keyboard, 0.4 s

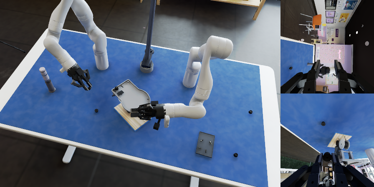R -300 1091 846, 54 77 -34, 55 -1 84, 22. L -9 984 594, -100 3 -6, -3 -100 -3, 38. Camera 1309, 1 81 59, 100 -2 0

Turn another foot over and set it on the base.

R> d64 r33 s67 k8 l12 x22 L> a3 s5 k1 q1 j1
